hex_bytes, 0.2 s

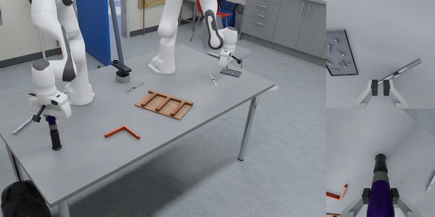R -485 818 1152, 0 100 0, -95 0 30, 35. L 489 889 1982, 0 100 -1, -51 0 -86, 9. Camera 986, 2 54 84, 100 -4 0

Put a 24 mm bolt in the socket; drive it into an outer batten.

8007FF800800800800FEF8A65F589981A7FE436E0E
